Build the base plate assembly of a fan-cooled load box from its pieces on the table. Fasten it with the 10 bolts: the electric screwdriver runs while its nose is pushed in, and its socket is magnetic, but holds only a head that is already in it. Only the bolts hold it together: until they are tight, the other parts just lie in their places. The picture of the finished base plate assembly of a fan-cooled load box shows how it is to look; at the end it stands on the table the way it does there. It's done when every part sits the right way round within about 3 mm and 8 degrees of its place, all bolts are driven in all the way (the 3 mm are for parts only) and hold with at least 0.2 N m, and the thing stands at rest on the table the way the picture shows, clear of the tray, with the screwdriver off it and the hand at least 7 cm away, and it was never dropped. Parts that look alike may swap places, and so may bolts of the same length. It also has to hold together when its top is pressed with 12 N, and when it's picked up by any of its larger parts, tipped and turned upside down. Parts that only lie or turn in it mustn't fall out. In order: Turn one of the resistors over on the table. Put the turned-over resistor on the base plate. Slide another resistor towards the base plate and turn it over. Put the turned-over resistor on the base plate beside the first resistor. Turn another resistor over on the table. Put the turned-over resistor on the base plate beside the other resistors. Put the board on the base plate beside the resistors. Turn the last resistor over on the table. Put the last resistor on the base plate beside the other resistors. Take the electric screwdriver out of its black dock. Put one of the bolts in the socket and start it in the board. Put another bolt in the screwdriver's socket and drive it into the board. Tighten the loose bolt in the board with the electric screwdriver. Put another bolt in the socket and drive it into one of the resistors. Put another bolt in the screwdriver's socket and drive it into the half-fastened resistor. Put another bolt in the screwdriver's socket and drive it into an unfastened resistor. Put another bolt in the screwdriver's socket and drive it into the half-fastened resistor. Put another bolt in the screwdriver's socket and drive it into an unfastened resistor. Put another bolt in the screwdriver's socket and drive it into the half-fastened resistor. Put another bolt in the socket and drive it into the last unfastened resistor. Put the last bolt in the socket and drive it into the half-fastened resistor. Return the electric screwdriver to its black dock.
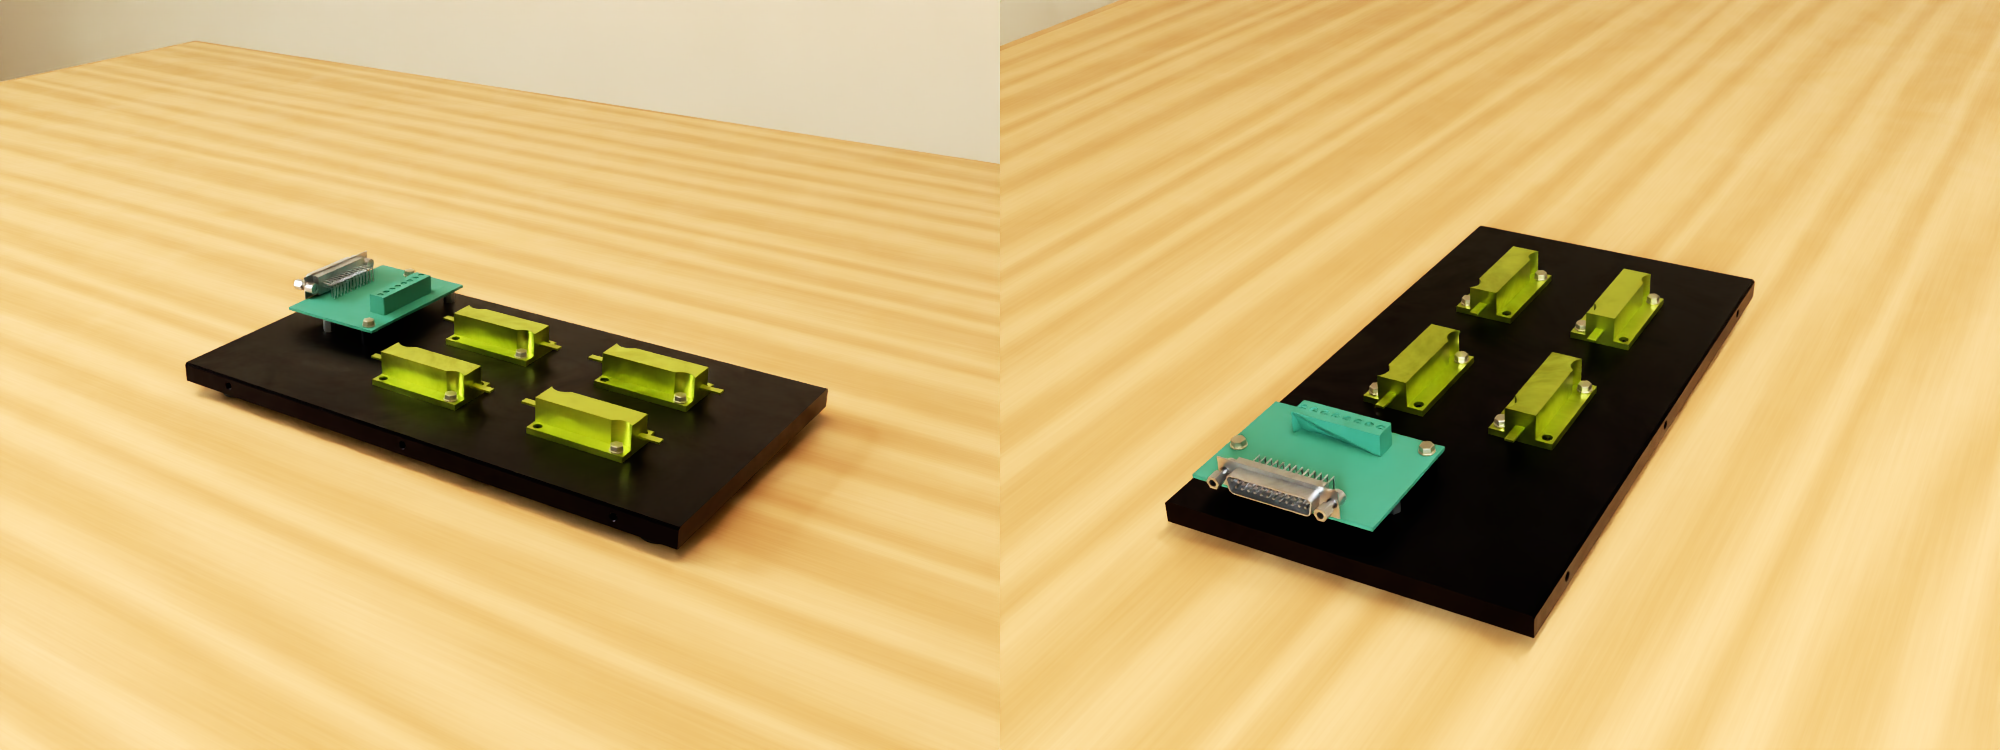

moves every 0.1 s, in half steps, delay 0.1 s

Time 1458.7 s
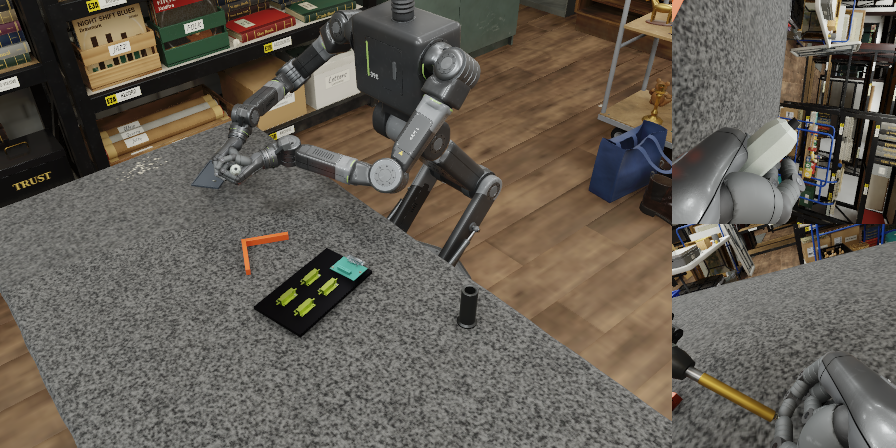C538 R409771658530565430406507466000t517540606i519552608m506545563r489543556l478542551e452739771 L406733627409458501527442577000t534435602i520459564m505461565r490465561l478467558e526747618

R506488487
R506486489
R507486491t504513492
Li501494493
hold
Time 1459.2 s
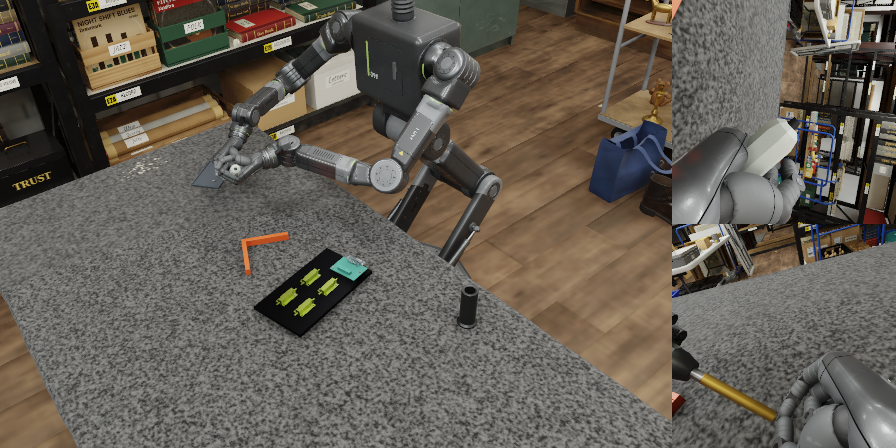C538 R409770657530565431406507466000t517540606i519552608m506545563r489543556l478542551e452740770 L406733626409459501527442577000t534435602i520459564m505461565r490465561l478467558e526746618

hold
hold
R503492495i503487490
R504496499
R502498502
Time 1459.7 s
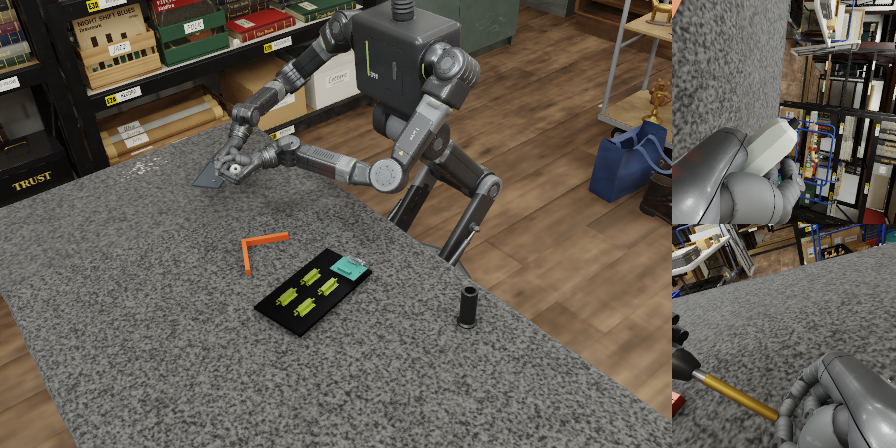C538 R409770657530565430406507466000t518540606i519552608m506545563r489543556l478542551e452740770 L406733627409459501527442577000t534435602i521459564m505461565r490465561l478467558e526746618

R503498504
hold
R502498500
hold
Lm500491495
R502496500
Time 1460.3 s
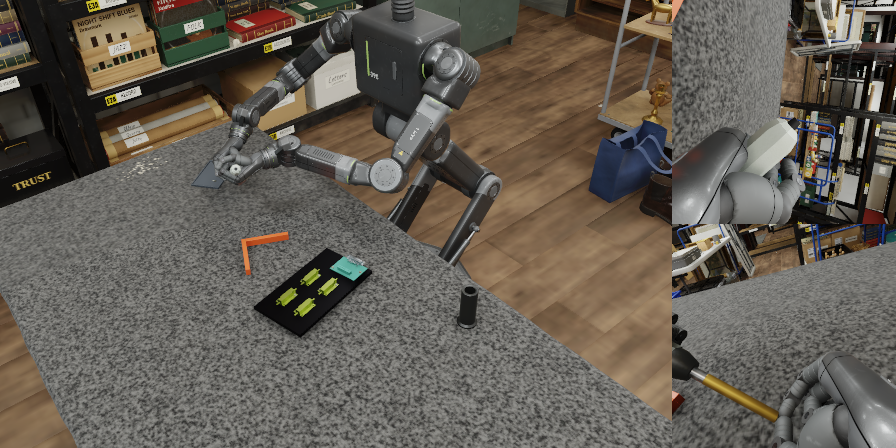C538 R409770658530565430406506466000t518540606i519552608m506545563r489543556l478542551e453739770 L406734627409458501527442577000t534435602i521459564m505461565r490465561l478467558e526747618

Li500493494
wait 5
Rt503511494i503489492
Rt503508496i502491494
Rt503506497i502493495
Rt502505498i501494496 Li500494493
Rt502504498i501495496
R504496499t501503498
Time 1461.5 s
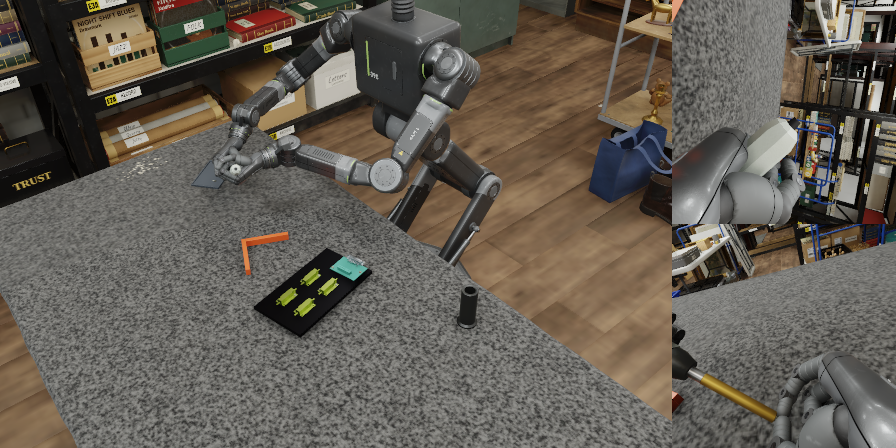C538 R409770658530565430406506466000t518539606i520551608m506545563r489543556l478542551e453739771 L406734627409459501527442577000t534435602i520459564m506461565r490465561l478467558e526747618

R502498502i500497498r500500501l501500501
R501500504t501503499m500499501
R501504506t500503499m500499502r500499502l501499502
R499506508t500502499i500498498
R498508511m500500502r500499502
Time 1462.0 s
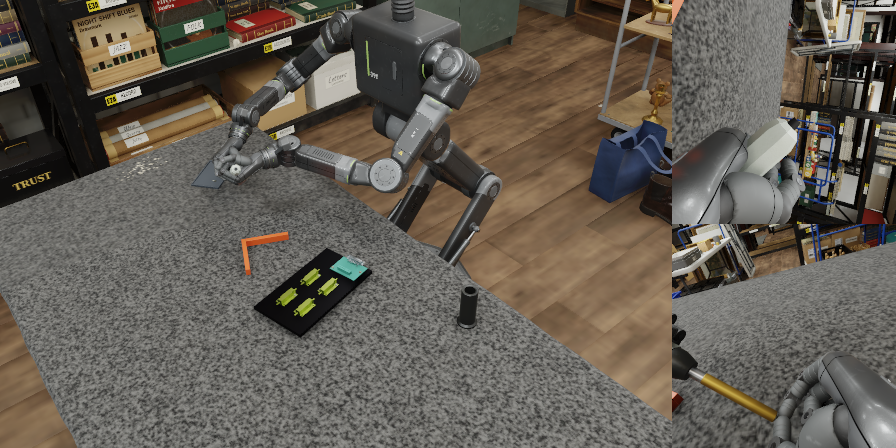C538 R409771659530565430406506466000t519539606i519552608m507544564r490542557l478541552e453739771 L406734627409458501527442576000t534435602i520459564m506461565r490465561l478467558e525747619

R498508512m500500502l500499501
R500506510i500498499
R499502506t499501499i500499500m500500502r500500501l500500501
R500500502
R502498500l501500501 Lm499492495
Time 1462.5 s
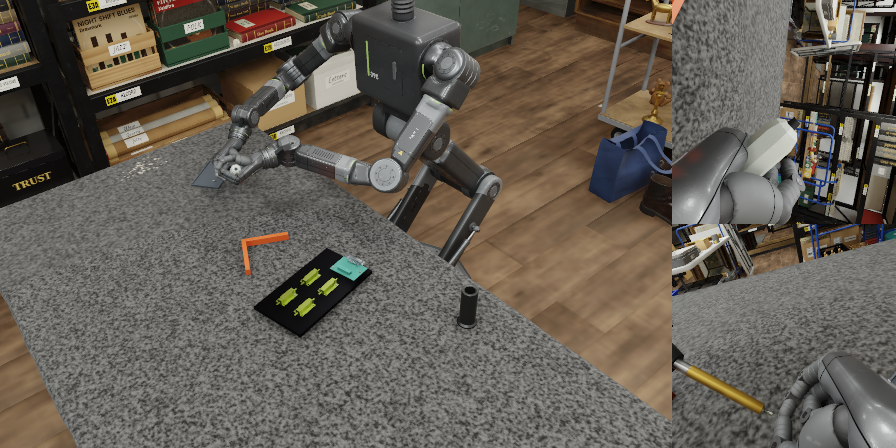C538 R408773661530565430406506466000t518540606i519550607m507544567r490542559l478540554e453738773 L406734627409458500527442576000t534435602i520459564m506461565r490465561l478467558e525747619

Rr500500501
hold
hold
Li501494493
hold
hold
Lm500492495
Rm500500501
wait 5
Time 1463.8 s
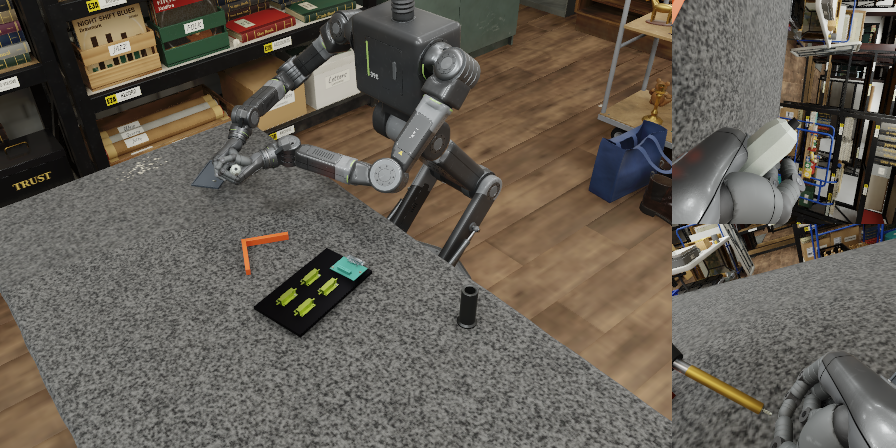C538 R408773661530565430406506466000t518540605i519550607m507544568r490542560l479540555e453738773 L406734627409458500527442576000t534435602i521459564m505461565r490465561l478467558e525747619

hold
hold
Li500493493
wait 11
Lm500492494
hold
hold
Lm500492495
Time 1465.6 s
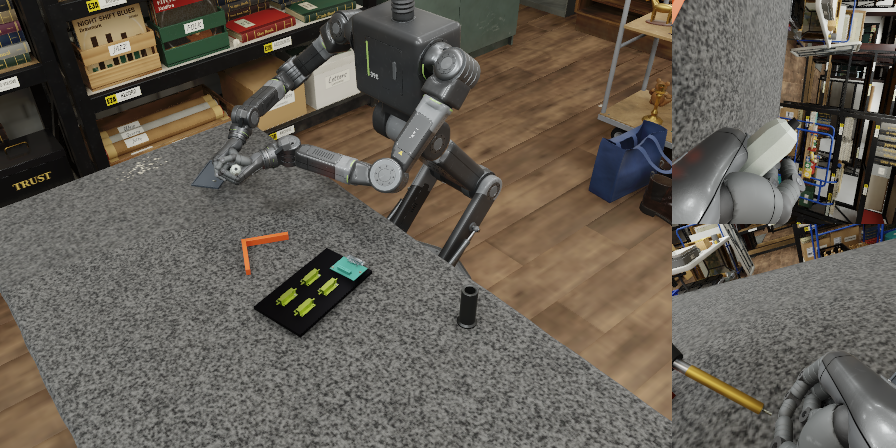C538 R408773661530565430406506466000t518540605i519550607m507544568r490542560l479540555e453738773 L406734627409458500527442576000t534435602i520459564m506461565r490465561l478467558e525747619

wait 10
Ll501493492
hold
hold
hold
hold
hold
Ll500494492
hold
hold
Lm499491495
hold
Rt500501500l500500501 Li501493494l500494492
Rt500499500i500503500m500500502r500500502l500500502
Rt500496501i499507501m500501503r500500503l500499504
Rt500495501i499508501m499501504r500500502l500499504
Rm500500502r500500502
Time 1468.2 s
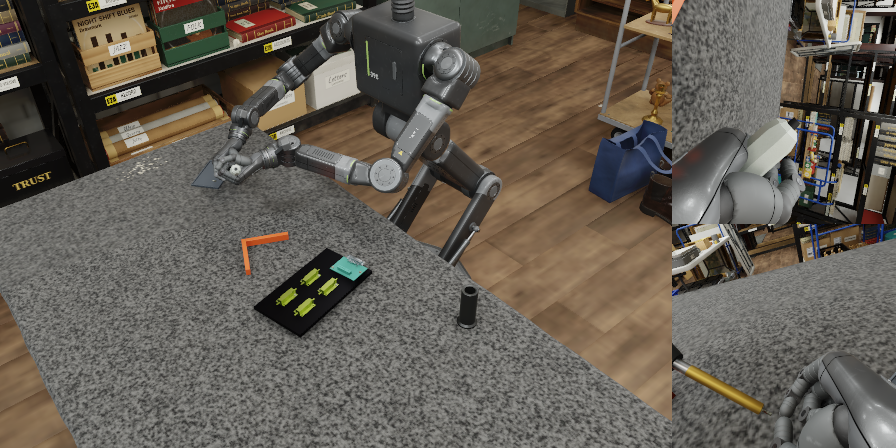C538 R408773661530565430406506466000t518538606i519555607m507545570r490542563l479540557e453738773 L406734627409458500527442576000t534435602i521459564m505461565r490465561l478467558e525747619

Rm500500502r500500502
Lm500492495
Rm500500501r500499501
Rm500499501r500499501 Li500494493
hold
Rm500499501r500499501 L503494495
L504488489
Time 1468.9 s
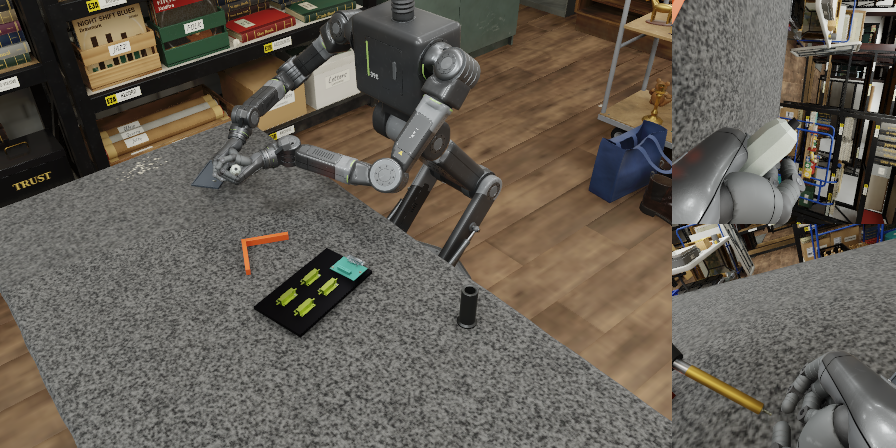C538 R408773661530565430406506466002t518535607i518559608m507544573r490541565l478539559e453738773 L406734627409458500527442576000t534435602i520459564m505461565r490465561l478467558e525747619

L512480474498498498500
L526476451493496495500
R504492499 L543474428488490490500e531494446
R504482499 L554476414482486487500
R510476484502498502500 L561476407479484485500
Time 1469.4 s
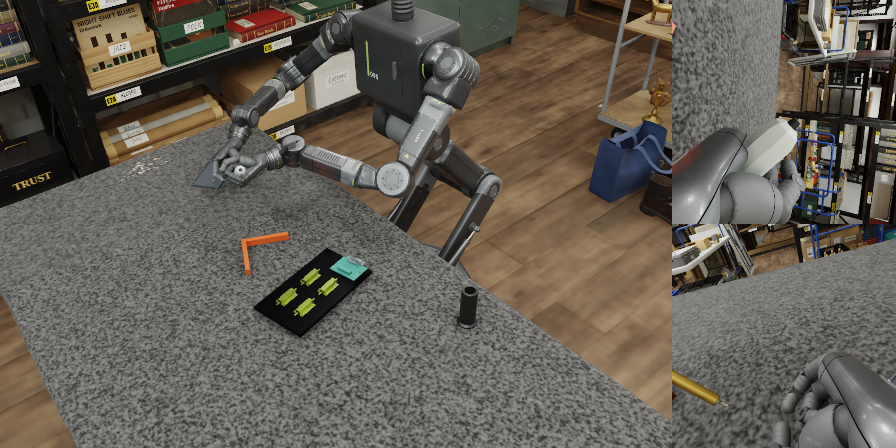C538 R408772661530565430406506466001t518535607i518559608m507543574r490540566l478539559e453738773 L411730616407462498521445581000t534435602i520459564m505461565r490465561l478467558e530746612

R519482454503496506500 L563476404477484486500e550486435
R529488422504494510500 L564474400477482486500
R537492405504492513500 L562476398477482486500
R542492398505490515500 L560480399477482484500e551474443
R543492395505490515500 L558480401477482484500
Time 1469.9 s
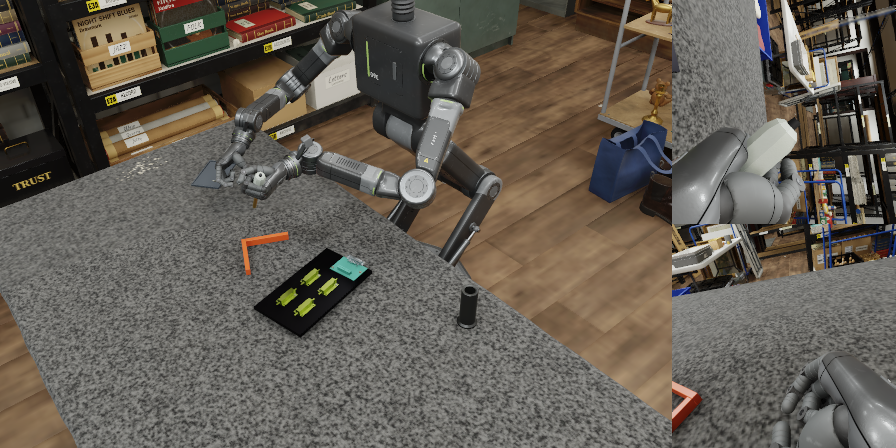C538 R414769645528569433408501461001t518535607i518559608m507543574r490540566l478539559e452744762 L427725591404474491502461592000t534435602i520459564m505461565r490465561l478467558e543743596

R543490393505490515500 L557478403477482484500m500492495
R545488393505490515500 L557480403477482484500e549468455
R543490395505492515500 L555486406477482484500
R541492394503492516500 L555490404477482484500
R541494396503490516500e506502404 L552494402477482484500e545470468
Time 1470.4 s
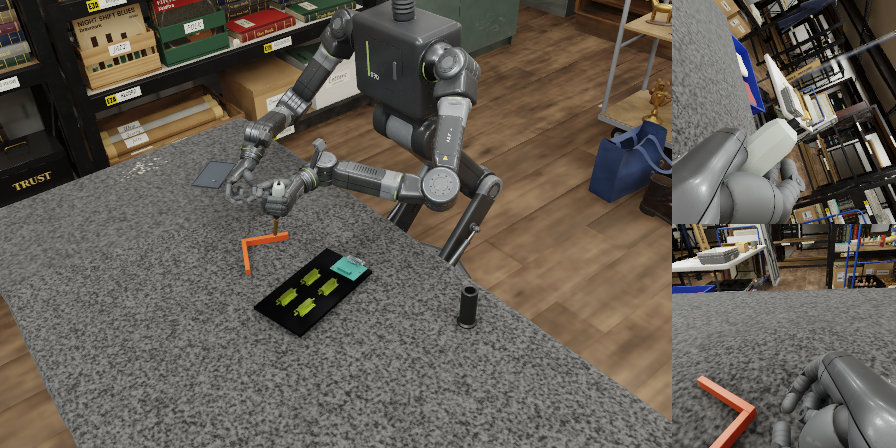C538 R424768618524575439412491454001t518535607i518559608m507543574r490540566l478539559e453751737 L441722566403485480483482597000t534435602i520459564m506461565r490465561l478467558e555735584

R546496399503490516500 L550496398477482482500
R546498401502492514500 L546502397475482482500
R545498403500492514500 L546510399477482484500
R540496402501490516500 L544522410479482485500e524484488
R542494400501490516500 L539534429482486487500
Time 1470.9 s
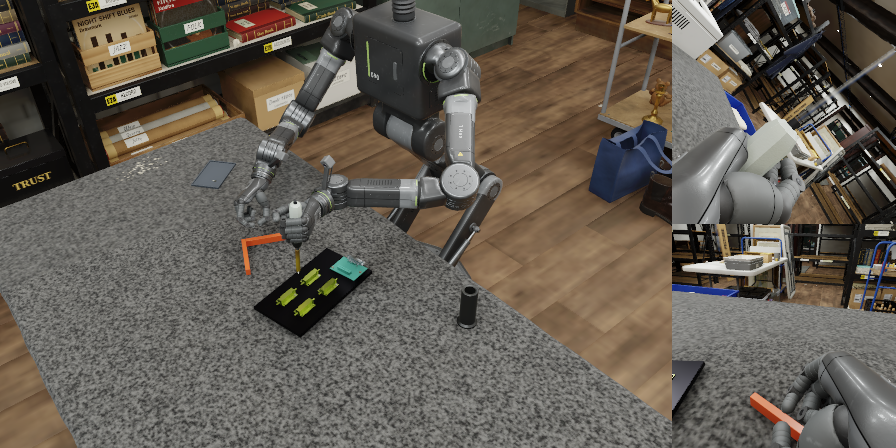C538 R435768592520579442418481446001t518535607i518559608m507543574r490540566l478539559e457750713 L453724539406493468467505594000t534435602i520459564m506461565r490465561l478467558e565729578

R542492400500492514500e521468407 L527542455486490490500
R546492399498492514500e511452409 L515544479r499492495
R543492404498492514500e502438413 L506536497
R536494411498492514500e502432416 L501522504
R525496429500494512500e508440428 L499510506
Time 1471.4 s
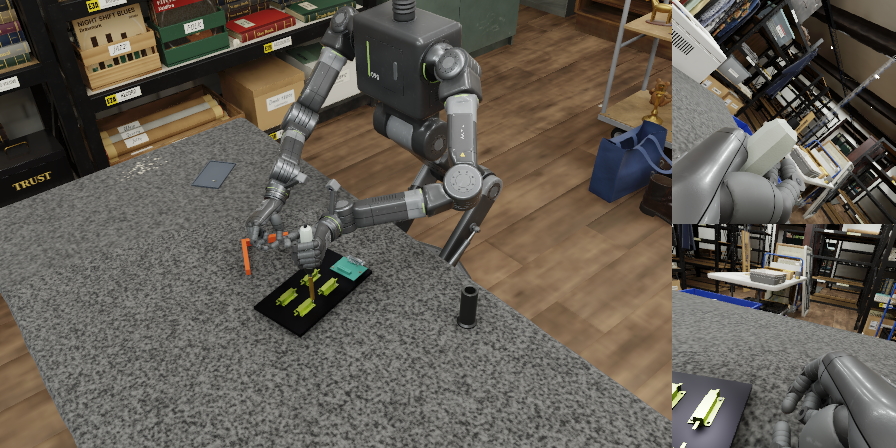C538 R446767566514581444426471439001t518535607i518559608m507543574r490540566l478539559e461740690 L458735530407495463462514592000t534435602i520459564m506461565r490465561l478467558e568730578

R516494453499496508500
R508494476499498504500
R505496493 L501496504500500498500
Re497490494
hold
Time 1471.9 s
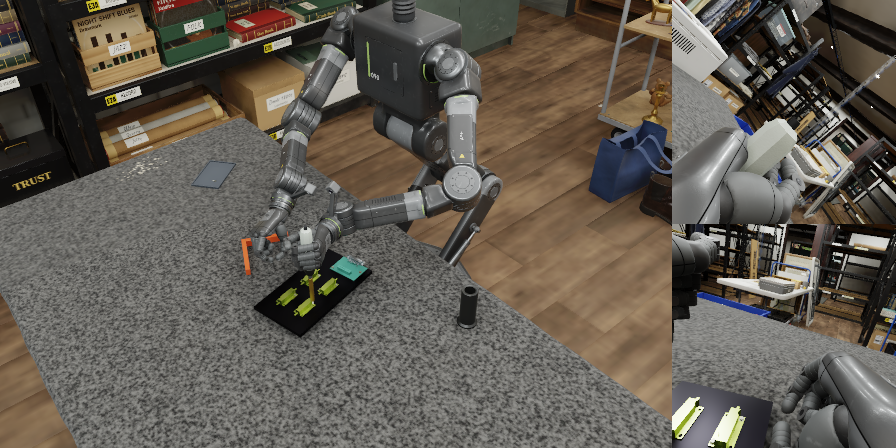C538 R449767557511582444429467437001t518535607i518559608m507543574r490540566l478539559e464731679 L458736531407495463462514592000t534435602i520459564m506461565r490465561l478467558e567731579

hold
Lr499492494
hold
hold
hold
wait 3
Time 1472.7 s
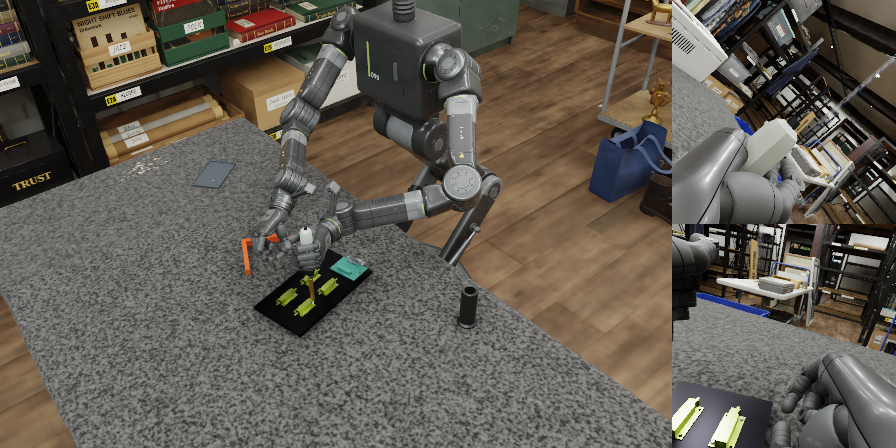C538 R449767557511582444429467438001t518535607i518559608m507543574r490540566l478539559e463731679 L458736531407495463462514592000t534435602i520459564m506461565r490465560l478467558e567731579

hold
hold
hold
hold
hold
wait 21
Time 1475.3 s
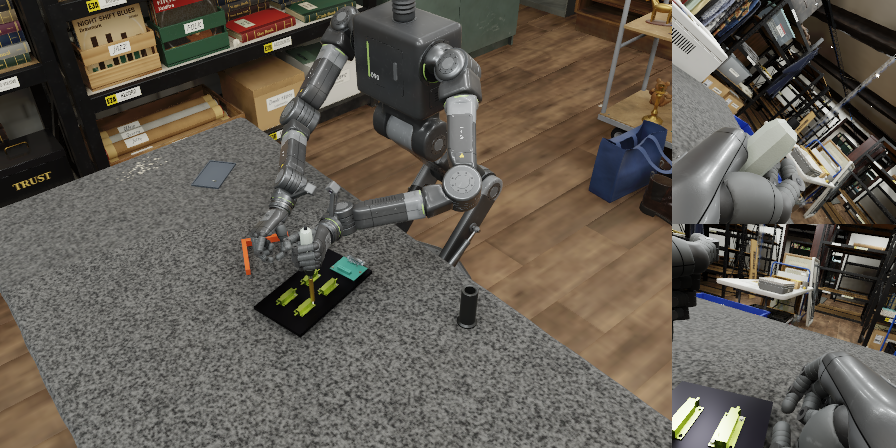C538 R449767557511582444429467438001t518535607i518559608m507543574r490540566l478539559e463731679 L458736531407495463462514592000t534435602i520459564m506461565r490465560l478467558e567731579

hold
hold
hold
hold
hold
Lm499492495
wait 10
Lm500492494
hold
hold
Lm500492495l501493492
Li500493494
hold
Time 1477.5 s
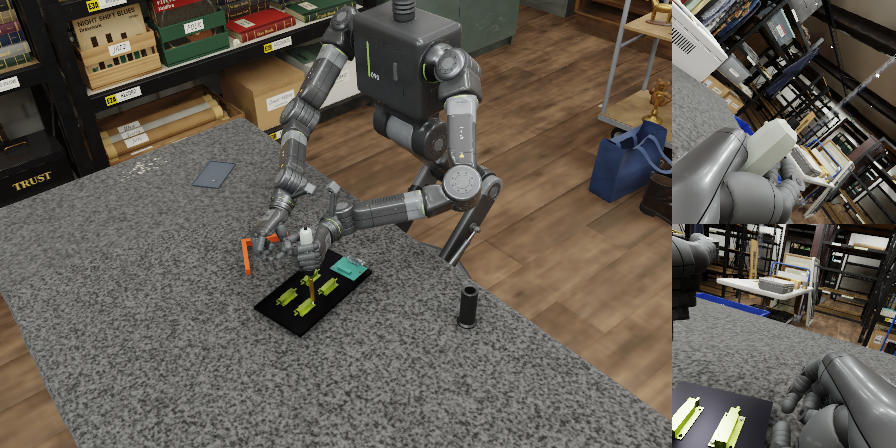C538 R449767557511582444429467438001t518535607i518559608m507543574r490540566l478539559e463731679 L458736531407495463462514592000t534435602i520459564m505461564r490465560l478467558e567731579

hold
hold
hold
Ll500494492
hold
hold
hold
Li501494493
hold
Ll500494492
hold
hold
Lr498492495
hold
hold
Lm500491495r499492495
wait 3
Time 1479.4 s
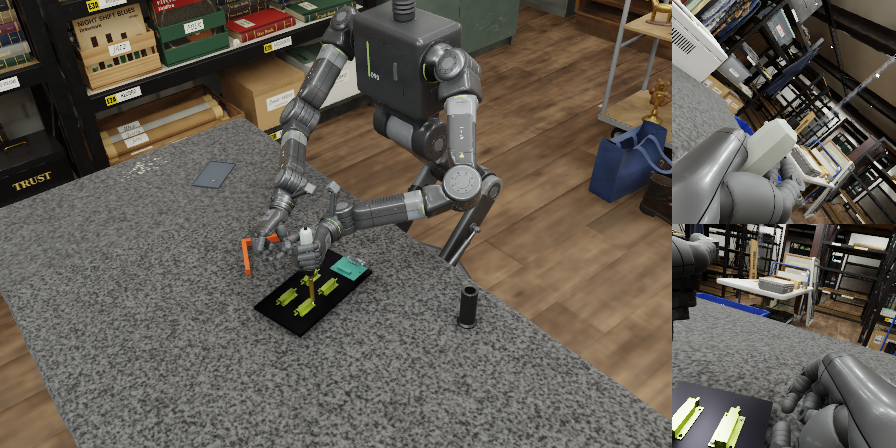C538 R449767557511582444429467438001t518535607i518559608m507543574r490540566l478539559e463731679 L458736531407495463462514592000t534435602i521459564m506461565r490465561l478467558e567731579

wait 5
L498496502r500492494
L498498500
hold
L500500502
L501500504
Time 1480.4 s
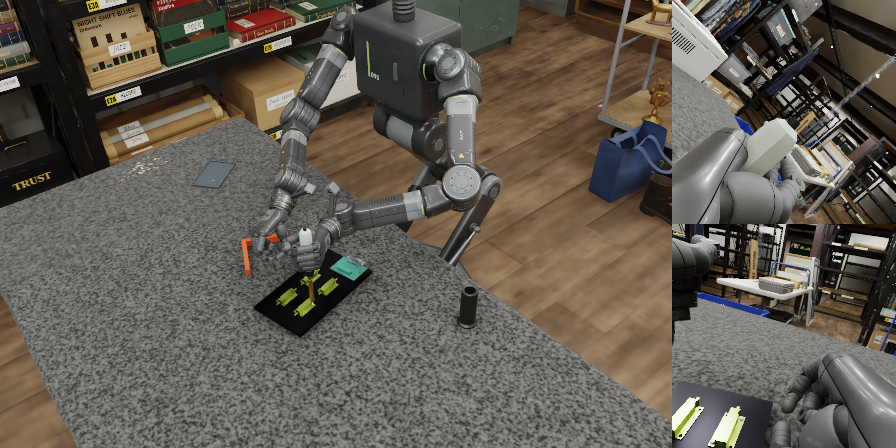C538 R449767557511582444429467438001t518535607i518559608m507543574r490540566l478539559e463731679 L457736530407495463462514592000t534435602i521459564m506461565r491465560l478467558e567731579

L501502504i500493494
L501500504
L501500504r498492495
L501502504
L502502502
hold
L504502501m499492495r499492494
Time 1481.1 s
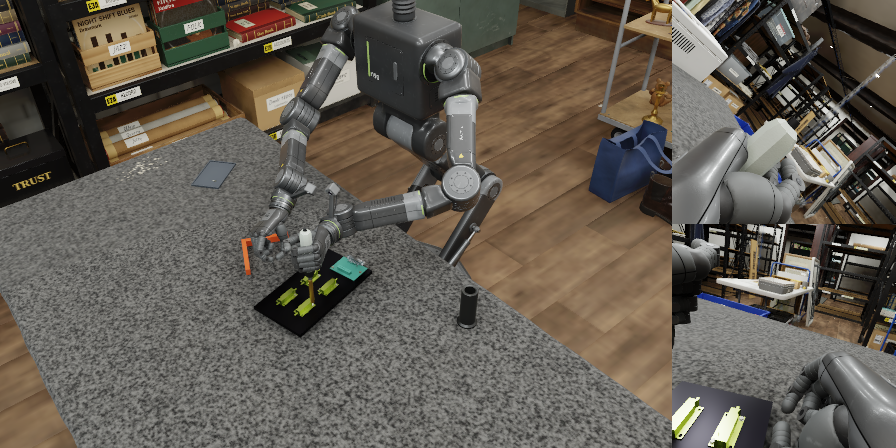C538 R449767557511582444429467438001t518535607i518559608m507543574r490540566l478539559e463731679 L457737530407496463463515592000t534435602i520459564m506461565r490465561l478467558e567731579

hold
L500494502i500494493
L498494502
hold
hold
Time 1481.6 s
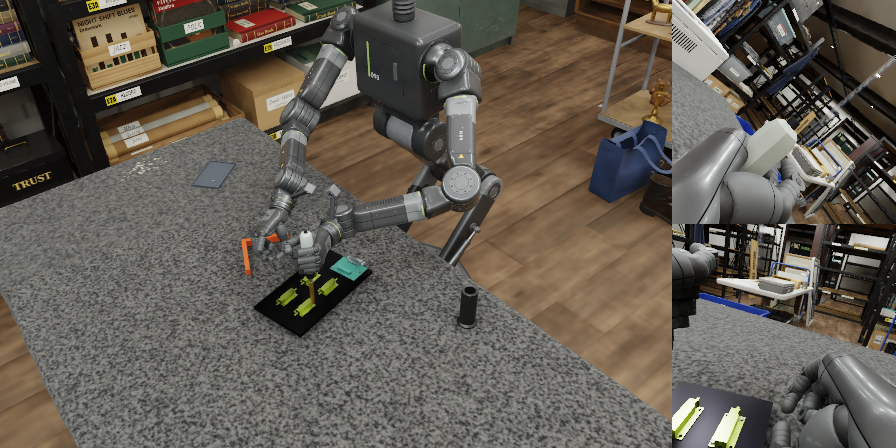C538 R449767557511582444429467438001t518535607i518559608m507543574r490540566l478539559e463731679 L458738530407495463462514592000t534435602i520459564m505461565r490465561l478467558e567731579

hold
hold
Lm500492495
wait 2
Li501494493
L500498502
L500502502
L501508504
L501508504
L500508502
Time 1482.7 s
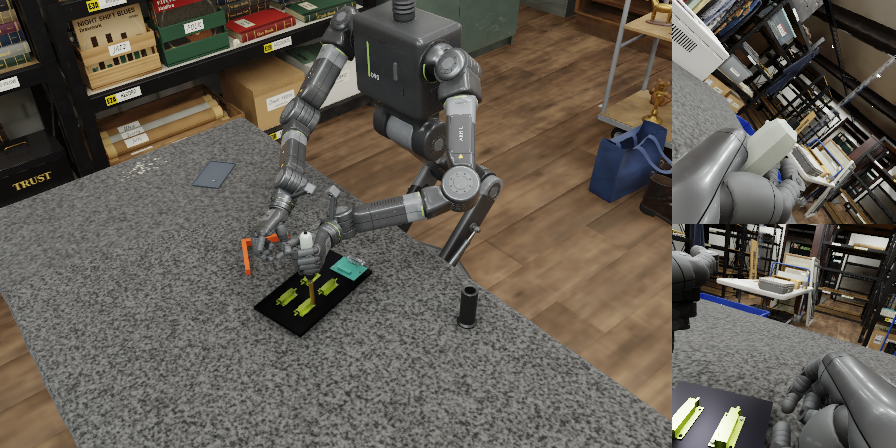C538 R449767557511582444429467438001t518535607i518559608m507543574r490540566l478539559e463731679 L458739530407495463462514592000t534435602i521459564m505461565r490465560l478467558e567732580

L500510502
L500510502
L501512504
L500512502
L502510502
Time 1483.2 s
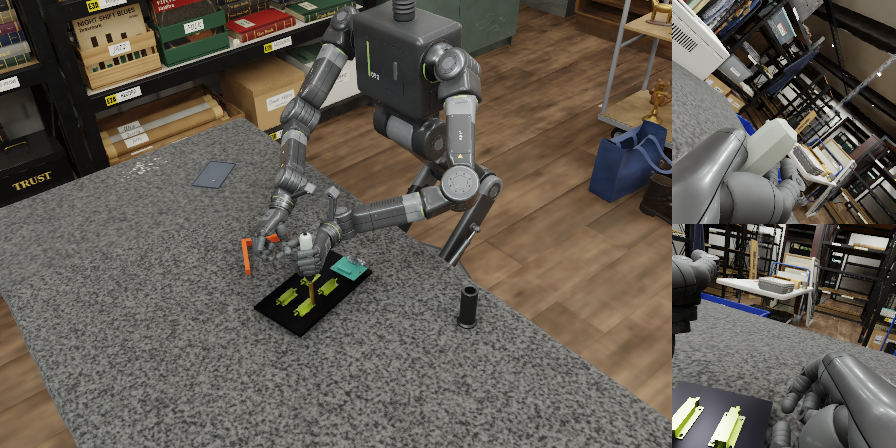C538 R449767557511582444429467438001t518535607i518559608m507543574r490540566l478539559e463731679 L457740530407496463462514592000t534435602i521459564m505461565r490465561l478467558e566732580

Ll501493492
Lr499492494
hold
hold
L502508502i500493493l500494492
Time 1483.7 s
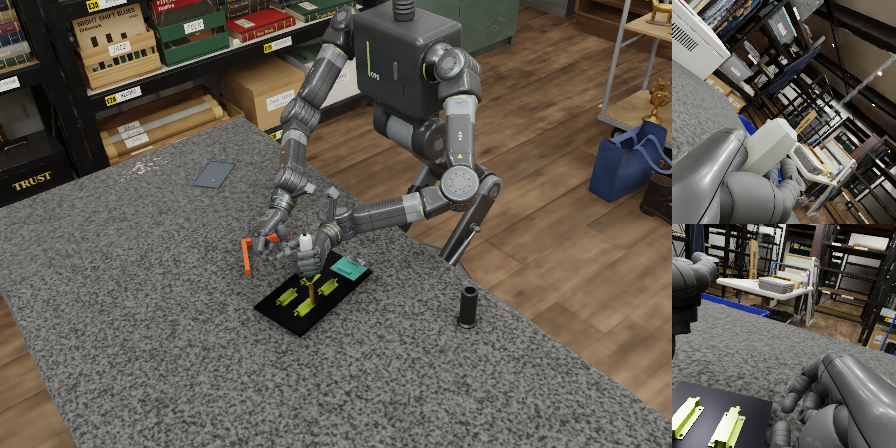C538 R449767557511582444429467438001t518535607i518559608m507543574r490540566l478539559e463730679 L457740530407496463462514592000t534435602i521459564m505461565r491465560l479467558e566732580

hold
hold
L505508503l500494492
hold
hold
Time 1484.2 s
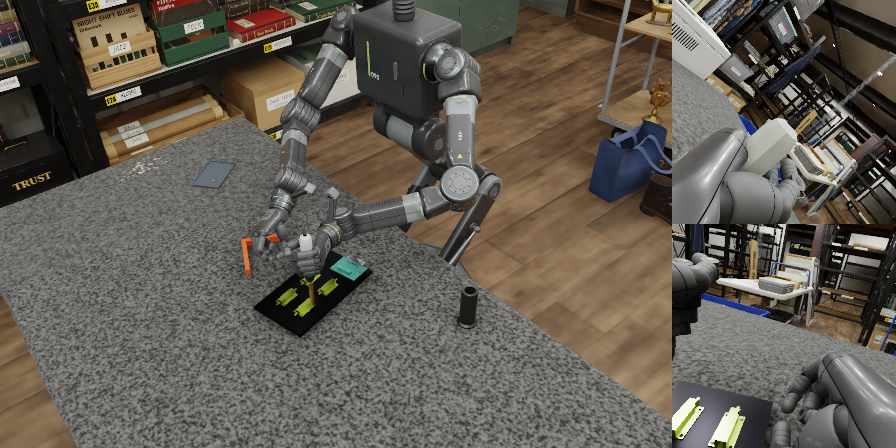C538 R449767557511582444429467438001t518535607i518559608m507543574r490540566l478539559e463730679 L457740530407496462462514592000t534435602i520459564m505461565r491465560l478467558e566732580

L502508502
L503510504
hold
Ll499494492
hold
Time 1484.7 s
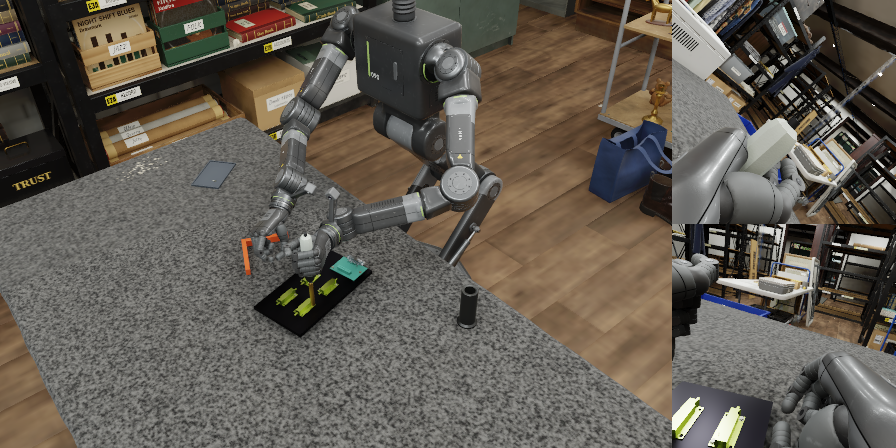C538 R449767557511582444429467438001t518535607i518559608m507543574r490540566l478539559e463731679 L457740530407496462462514592000t534435602i520459564m505461565r491465560l478467558e566732580

hold
hold
Ll500493492
hold
Lr499492495
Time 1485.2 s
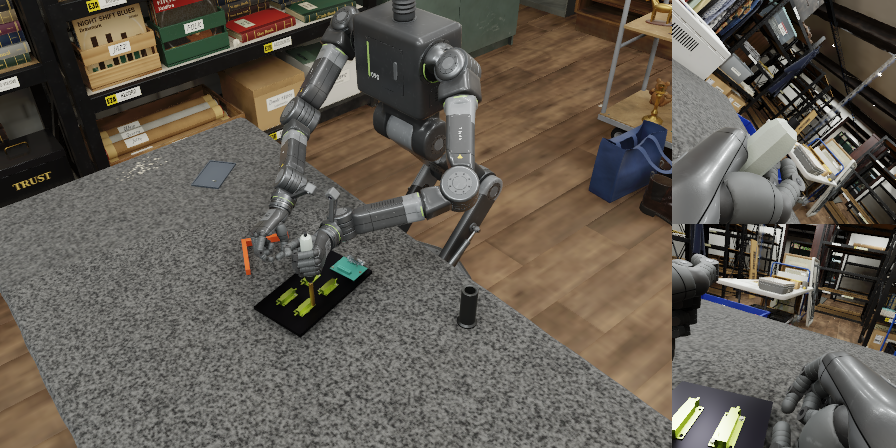C538 R449767557511582444429467438001t518535607i518559608m507543574r490540566l478539559e463731679 L457741530407496462462514592000t534435602i520459564m505461565r491465560l478467558e566732580

hold
hold
Lm500492494
L502508502
hold
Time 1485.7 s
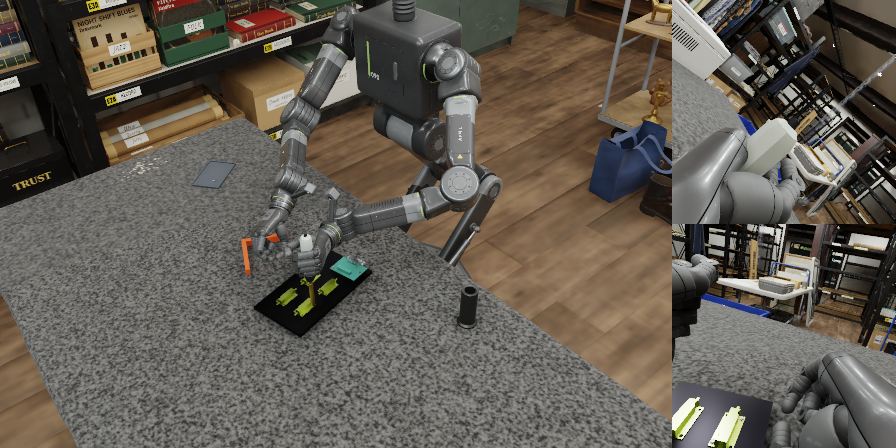C538 R449767557511582444429467438001t518535607i518559608m507543574r490540566l478539559e463731679 L457741530407496462462514592000t534435602i520459564m505461565r491465561l478467558e566732580

hold
L503508504m500492495
hold
hold
L502508502
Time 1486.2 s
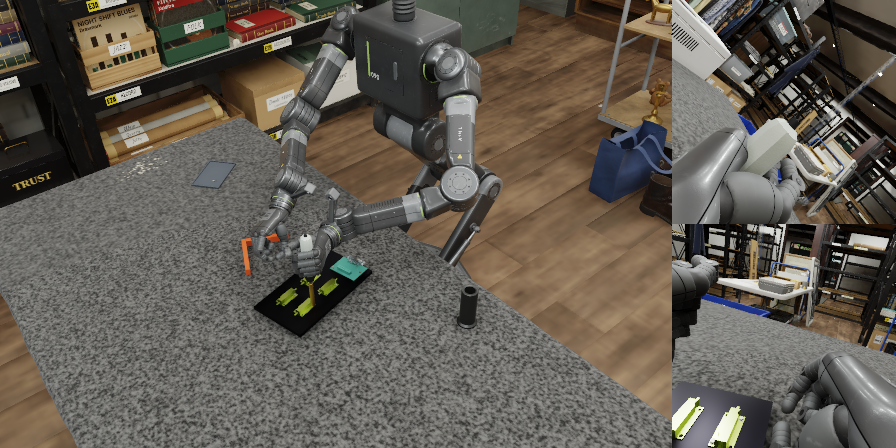C538 R449767557511582444429467438001t518535607i518559608m507543574r490540566l478539559e463731679 L457741530407496462462514592000t534435602i520459564m506461565r491465561l478467558e566732580

hold
Lm499492495
Lr498493493l500494491
hold
hold
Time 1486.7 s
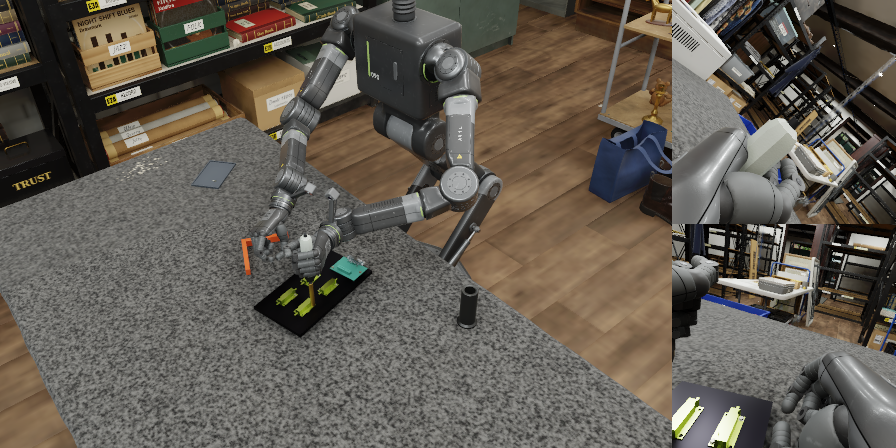C538 R449767557511582444429467438001t518535607i518559608m507543574r490540566l478539559e463730679 L457741530408496462462514591000t534435602i520459564m505461565r490465561l478467558e566733580

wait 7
Lr499492495
hold
hold
hold
L503506504r499492494
L503502504
L503498504
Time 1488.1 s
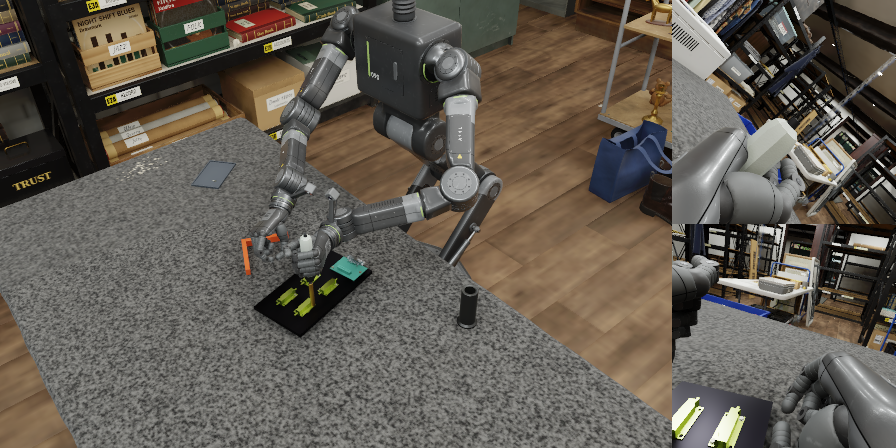C538 R449767557511582444429467438001t518535607i518559608m507543574r490540566l478539559e463730679 L457741530407496462462514592000t534435602i520459564m505461565r490465561l478467558e566733580

L505492503
L505480503
L505464503e506484489
L503452504
L501458504
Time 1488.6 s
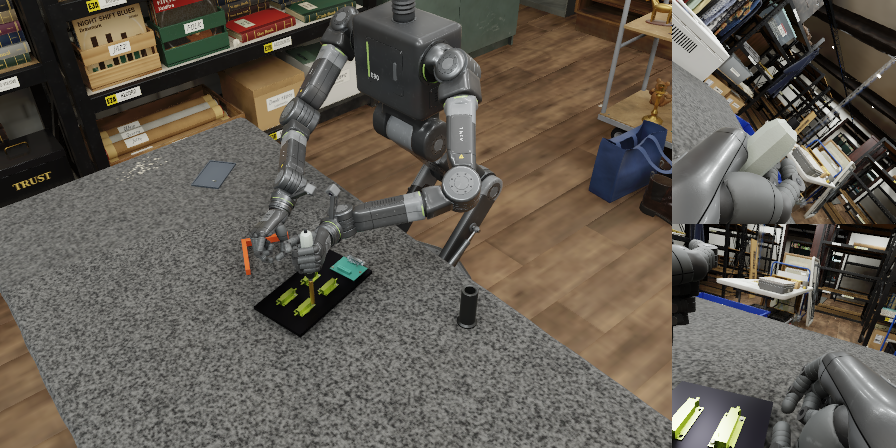C538 R449767557511582444429467438001t518535607i518559608m507543574r490540566l478539559e463731679 L458736530407495462462514591000t534435602i520459564m505461565r490465560l478467558e567731579

L499476504
L498486502
hold
hold
hold
hold
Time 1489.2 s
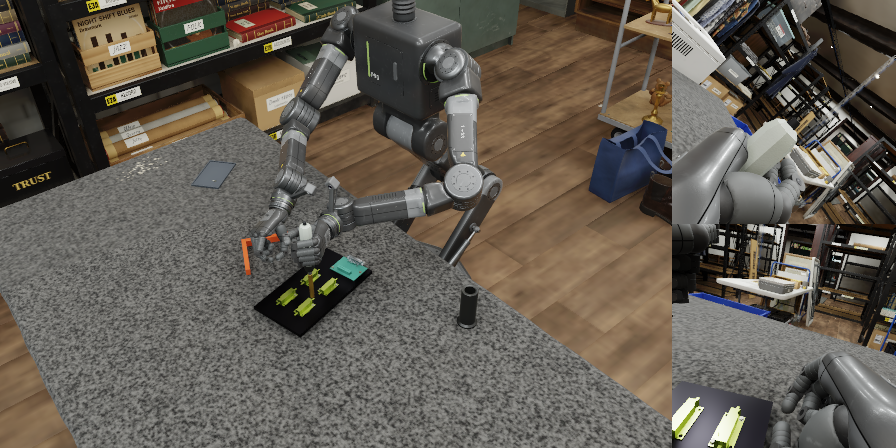C538 R449767557511582444429467438001t518535607i518559608m507543574r490540566l478539559e463731679 L458732530407495463462514592000t534435602i520459564m505461565r490465560l478467558e568729578

hold
hold
hold
hold
L501496504
Lm500492495
Ll501493492
hold
hold
hold
Ll500494492
hold
hold
hold
hold
hold
hold
hold
Lr500492495
Ll500494492
hold
hold
Lr499492494
hold
hold
hold
Lr498492494
hold
hold
hold
hold
Li501494493
hold
Lr499492495
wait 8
Li500493494
Lr499492494
hold
hold
hold
hold
hold
R499498504 L499494504
R492498513 L496488513502502500500
R485500529502500500500e465494522 L488480526507504503500
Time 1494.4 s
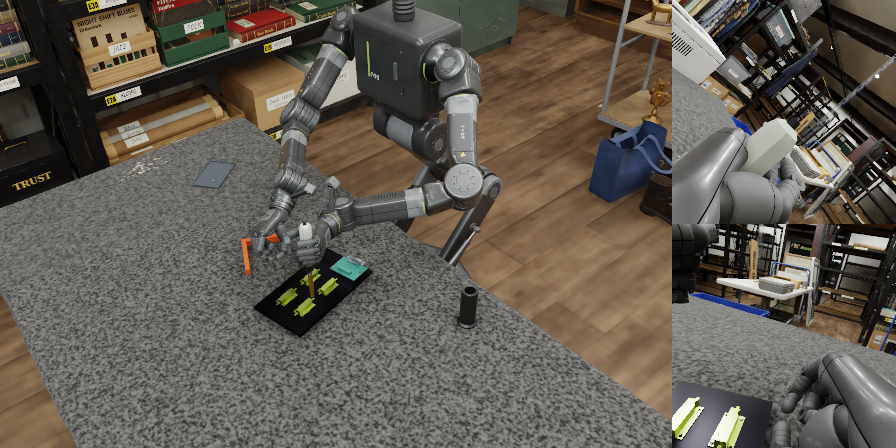C538 R449767557511582444429467438001t518535607i518559608m507543574r490540566l478539559e463731679 L458732530407496463463514592000t534435602i520459564m506461565r490465561l478467558e568729578

R473502557506500499500e437490545 L482464548511508506500
R461502582508502499500 L471452570516512510500
R452504601510502498500e431506585 L460452588518514513500i500494493m499491496
R450504612512502498500 L451464597523516514500
R448504612512500498500 L446478600525518516500e458516515
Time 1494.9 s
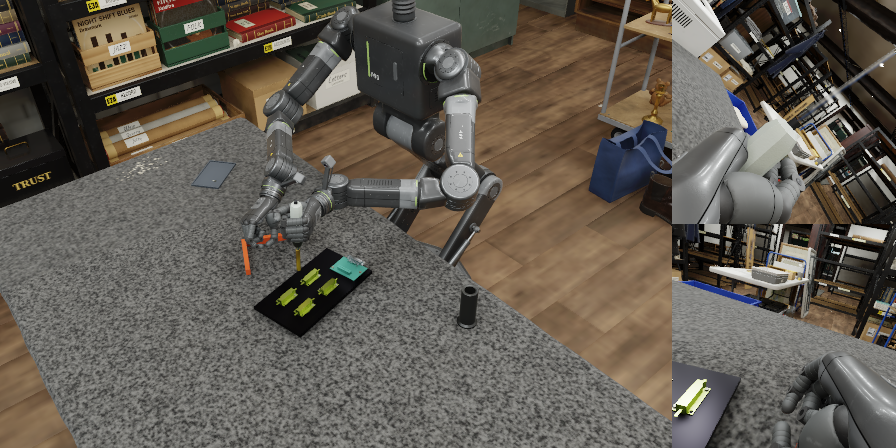C538 R440768575510585449428471437001t518535607i518559608m507543574r490540566l478539559e449731692 L451723546405491470470499595000t534435602i520459564m505461565r490465561l478467558e565730578

R449504606510500498500 L446490600523518516500
R447504604510502498500 L446502600523520516500m500492495l500493492
R445504605512502498500 L446508600525520516500e453526534
R445504605512502498500 L448510598525518516500
R445506607512502500500 L448508598523518514500
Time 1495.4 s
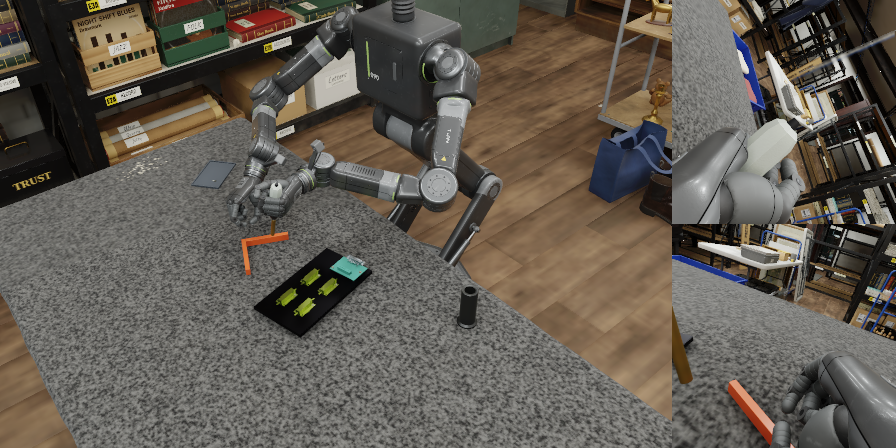C538 R426770602511589457427477435001t518535607i518559608m507543574r490540566l478539559e437731716 L436723571403482483488475596000t534435602i520459564m505461565r490465561l478467558e554736585

R451508606510500498500 L454510591520518513500e458524538
R453506605510500498500 L463506579518516513500
R455508607512502498500 L473504559516510510500i501494493m500492495
R455510605512502498500e487464581 L484500537509506505500
R449510606512502498500 L493498517
